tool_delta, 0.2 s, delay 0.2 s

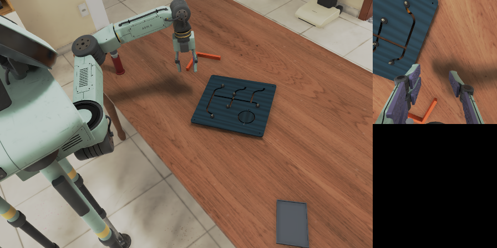R -91 850 1038, 0 100 -7, -100 -1 -6, 52. Base. Camera 1014, -8 76 65, 99 11 0

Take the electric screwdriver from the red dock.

R462586483501495485500 B500500500
